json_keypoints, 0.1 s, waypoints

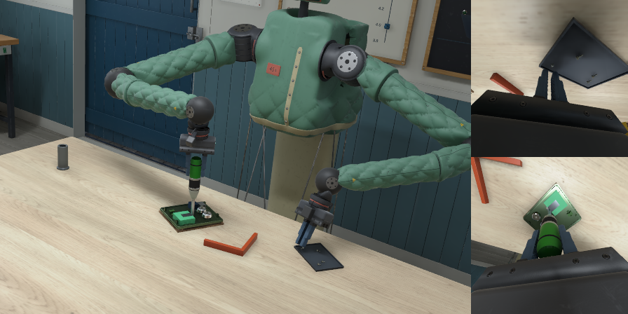R 684 18 182, 0 0 -100, 58 -81 0, 36. L 588 381 31, 41 -11 -91, 26 96 0, 8. Base. Camera 2083 1066 898, -79 -51 -35, -57 82 9
{"right": {"points": [683.8, 18.2, 302.1, 667.4, 41.0, 182.1, 700.1, -4.7, 182.1]}, "left": {"points": [539.6, 394.8, 140.1, 592.1, 394.5, 31.3, 584.7, 367.5, 31.4]}, "base": [0.0, 0.0, 0.000]}

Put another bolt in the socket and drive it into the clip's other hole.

{"right": {"points": [683.4, 19.4, 298.0, 670.4, 37.1, 177.8, 697.4, -0.4, 178.2]}, "left": {"points": [539.8, 394.2, 140.8, 592.4, 394.4, 32.0, 584.7, 366.4, 32.1]}, "base": [0.0, 0.2, 0.000]}
